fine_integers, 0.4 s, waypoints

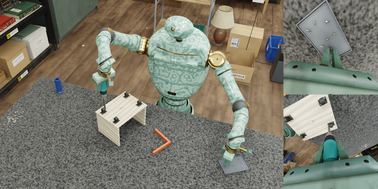R 566 -301 1102, -13 -22 -97, 86 -51 0, 37. L 570 423 779, 0 0 -100, 98 -22 0, 10. Base. Camera 1602 268 2087, -71 -24 -66, -33 94 2
56641,-30115,110168,25985,14856,-3410,3694,57048,42263,77949,-24534,-19599,31,1036,0,0,0

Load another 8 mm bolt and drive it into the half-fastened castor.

56575,-29927,109968,25983,14849,-3395,0,57048,42263,77349,-24591,-19542,25,36,17,19,-1
